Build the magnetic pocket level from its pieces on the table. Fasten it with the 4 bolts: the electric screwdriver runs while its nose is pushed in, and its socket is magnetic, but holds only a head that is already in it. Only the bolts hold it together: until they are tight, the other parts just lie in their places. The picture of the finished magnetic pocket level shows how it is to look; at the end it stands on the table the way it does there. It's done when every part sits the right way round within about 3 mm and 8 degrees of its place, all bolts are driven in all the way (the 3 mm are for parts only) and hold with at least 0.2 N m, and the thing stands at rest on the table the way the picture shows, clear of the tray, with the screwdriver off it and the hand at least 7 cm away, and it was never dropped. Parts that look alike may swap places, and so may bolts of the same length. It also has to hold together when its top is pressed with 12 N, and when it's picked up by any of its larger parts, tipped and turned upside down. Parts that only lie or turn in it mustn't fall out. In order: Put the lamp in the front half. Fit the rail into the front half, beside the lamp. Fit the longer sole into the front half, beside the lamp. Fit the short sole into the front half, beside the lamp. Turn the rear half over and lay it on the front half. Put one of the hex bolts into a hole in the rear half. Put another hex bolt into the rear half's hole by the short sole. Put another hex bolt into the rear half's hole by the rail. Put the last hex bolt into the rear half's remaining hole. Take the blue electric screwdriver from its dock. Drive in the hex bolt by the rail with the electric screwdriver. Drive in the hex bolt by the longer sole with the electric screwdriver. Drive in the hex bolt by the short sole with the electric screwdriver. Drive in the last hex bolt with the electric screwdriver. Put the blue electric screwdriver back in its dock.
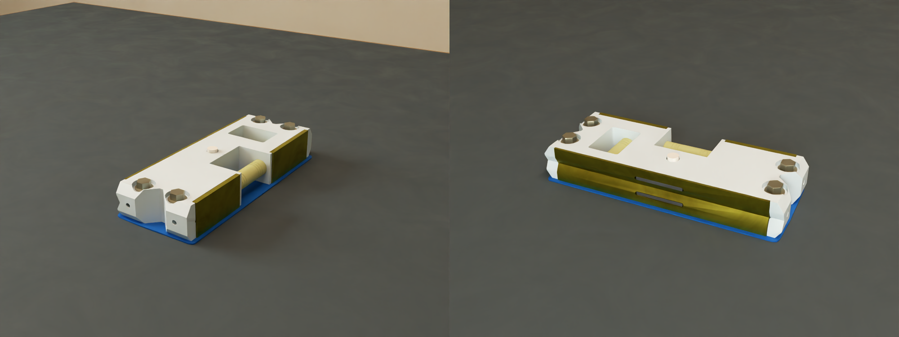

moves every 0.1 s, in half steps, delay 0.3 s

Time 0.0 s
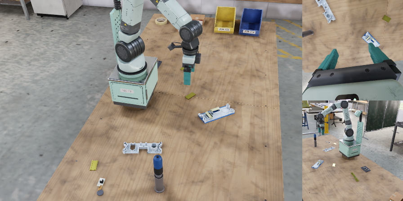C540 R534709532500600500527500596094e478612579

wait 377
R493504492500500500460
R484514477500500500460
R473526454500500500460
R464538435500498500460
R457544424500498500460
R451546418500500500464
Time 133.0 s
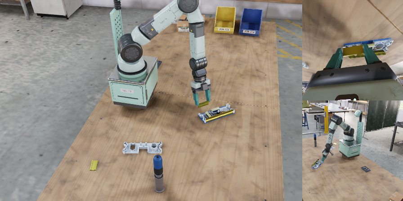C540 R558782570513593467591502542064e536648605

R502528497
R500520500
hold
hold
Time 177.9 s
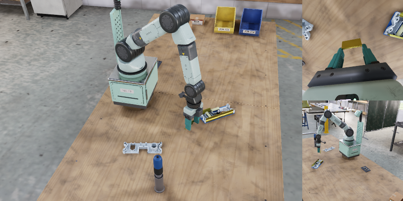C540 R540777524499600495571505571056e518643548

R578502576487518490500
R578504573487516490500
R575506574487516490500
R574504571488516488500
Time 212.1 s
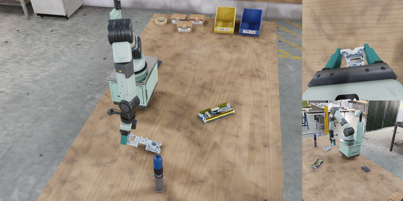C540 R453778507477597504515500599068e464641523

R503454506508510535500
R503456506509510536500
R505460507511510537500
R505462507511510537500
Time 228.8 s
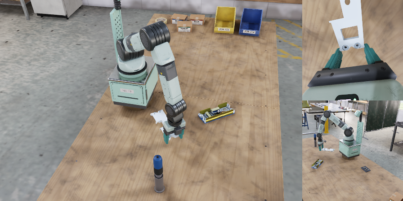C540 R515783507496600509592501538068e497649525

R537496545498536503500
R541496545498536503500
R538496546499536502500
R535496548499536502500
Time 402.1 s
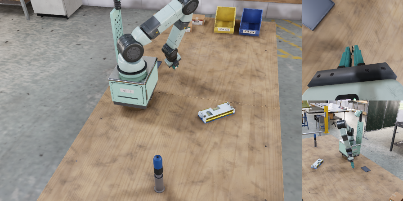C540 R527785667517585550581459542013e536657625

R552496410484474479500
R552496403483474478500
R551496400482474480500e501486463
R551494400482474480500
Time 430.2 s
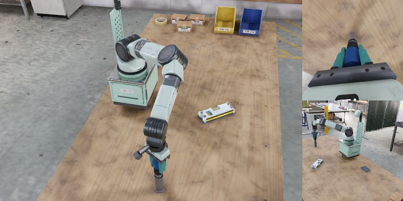C540 R495759445500600500430500571037e514676521

R500452500
R500438500
R500420500
R502410504
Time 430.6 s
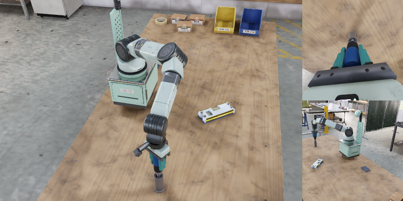C540 R495752445500600500430500571037e514672522

R503408511
R515420530500494500500
R534446557500484500500
R550474578500476500500
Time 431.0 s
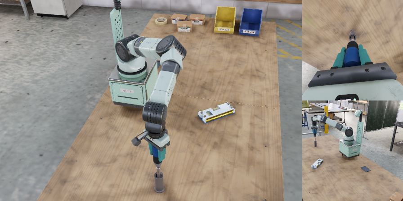C540 R495738445500600500430500571037e513665524

R555496585500474500500
R557506589502474501500
R552506589502474501500
R552506589500474500500
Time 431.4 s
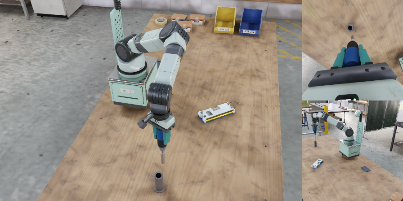C540 R501726456500600499423501564037e518655535

R551506590500474500500
R552508593502474501500
R552510593502474501500e515476581
R557510593501474498500
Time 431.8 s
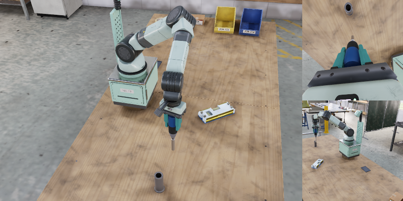C540 R513728475500600499412500548037e525646553

R559510585500476500500
R560510584500474500500
R558510587500474500500
R554508590500474500500
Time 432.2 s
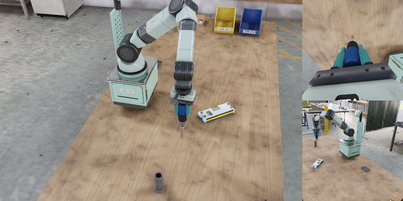C540 R525730496500600500404500529037e528640571

R558510594502474501500
R558510594502474501500
R556508591500474500500
R553508591501474498500
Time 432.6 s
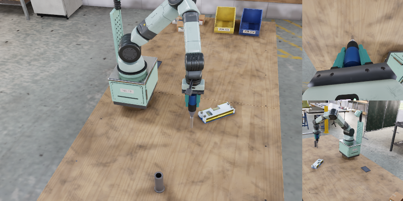C540 R537733514500600499401500510037e528637587

R550512592501476498500
R549518587500476500500
R541524573500478500500
R528532551502486501500
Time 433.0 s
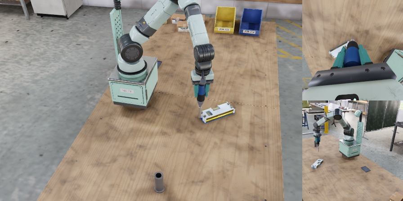C540 R550736534500600500400500491037e526635601

R513540526
R503540511
R501528503
R500514500
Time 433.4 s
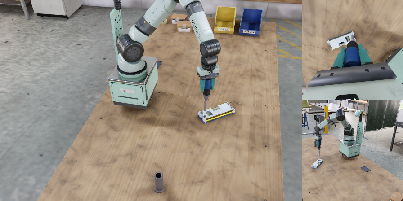C540 R558741550500600500403500476037e526637609

hold
hold
hold
hold
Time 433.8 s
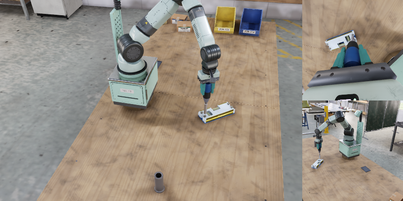C540 R559748552500600500403500476037e529640609

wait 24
R500502500
R500508500
R498512499
R498510499
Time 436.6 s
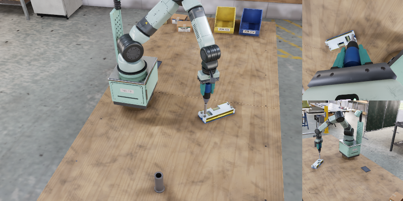C540 R559748552500600500403500476037e529640609

R499506502
R502506501498498499500
R500506500
R500508500500500500500
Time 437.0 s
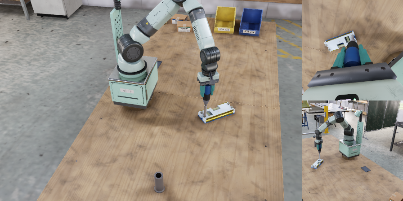C540 R559751551500600500403500476037e530641608

hold
hold
hold
R499506502
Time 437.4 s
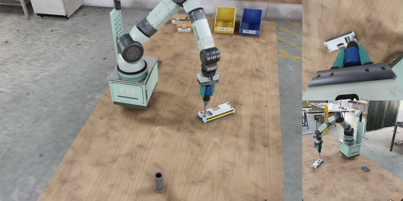C540 R559752551500600499403500475037e531641608

hold
R499506502
hold
hold
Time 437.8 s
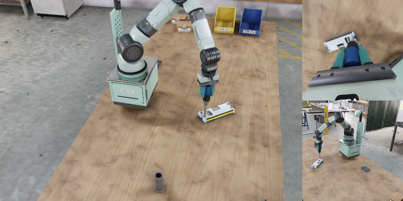C540 R559752551500600499403500475037e531642608

R499506502
hold
hold
R499502502
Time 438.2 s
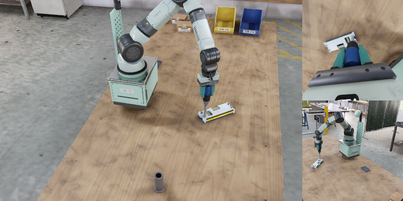C540 R559752551500600499403500475037e531642608

R499504502
hold
R499504502
R499506502
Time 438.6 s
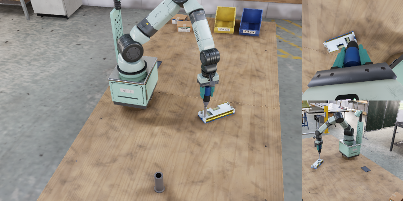C540 R559753551500600499403500475037e531642608

hold
hold
R499506502
hold
hold
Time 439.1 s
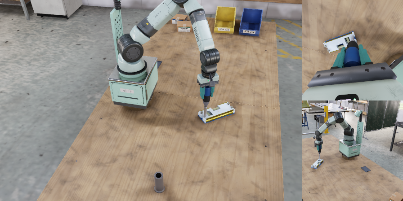C540 R559753551500600499403500475037e531642608

hold
R499506502
hold
hold
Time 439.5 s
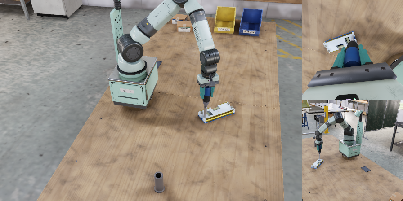C540 R559754551500600499403500475037e531642608

hold
R499506502
hold
hold
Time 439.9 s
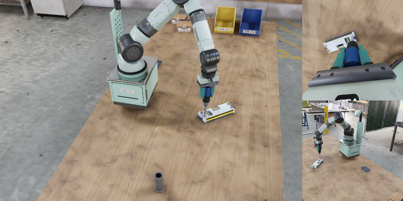C540 R559754551500600499403500475037e531642608

R499506502
hold
hold
hold
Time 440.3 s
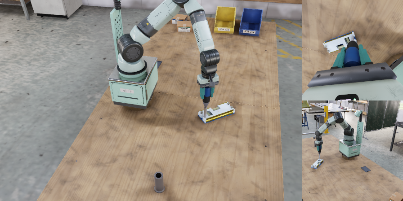C540 R559754551500600499403500475037e532643608

R501506503
R499506502
hold
hold
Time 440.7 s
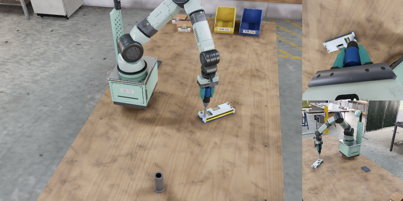C540 R559754551500600499403500474038e532643608

R499506502
hold
hold
R499506502
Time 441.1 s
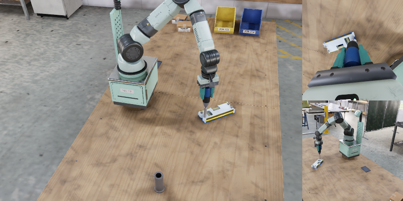C540 R559755551500600499403500475038e532643608

hold
hold
hold
hold
hold
hold
R499506502
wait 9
Re490482469
R499504502
R499500502
R498492503
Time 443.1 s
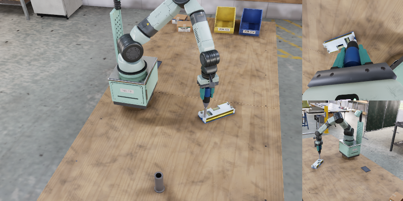C540 R559755551500600499403500476038e532643608

R498486503
R499482502
R500472500
R500468500
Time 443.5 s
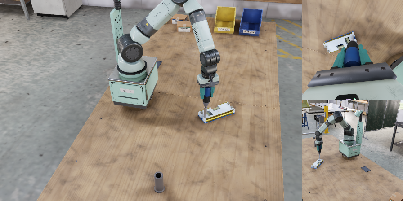C540 R559754551500600499403500476038e530640605

R500464500
R492474521
R483494548
R483508545
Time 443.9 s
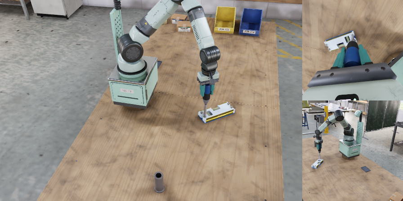C540 R558749552500600500403500476038e527637605

R491510520
hold
hold
R500498500
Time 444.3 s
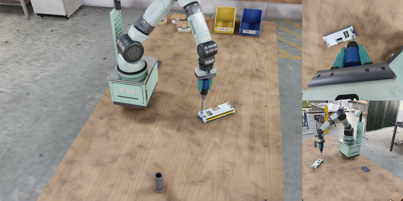C540 R556747559500600499403500475038e523634610

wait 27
R500504500
R500510500
R500510500
R500508500
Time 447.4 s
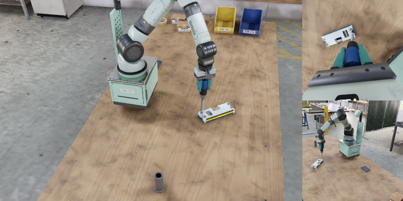C540 R556748559500600500403500475038e523634610

R500506500
R500506500
R501506498
R500508500
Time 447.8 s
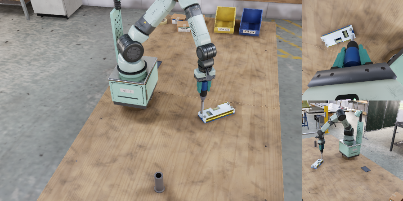C540 R555751559500600500403500475038e525636610

hold
hold
hold
R499506502
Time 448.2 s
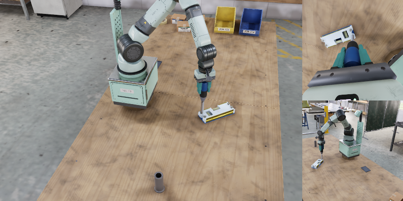C540 R556752559500600499403500476038e525636609

hold
hold
R499502502
R499504502
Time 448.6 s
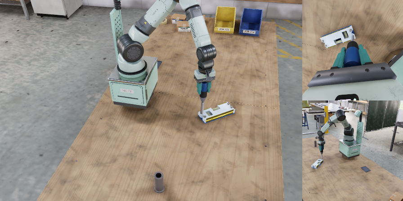C540 R556753559500600499403500475038e526637609

hold
R500504500
hold
R499504502
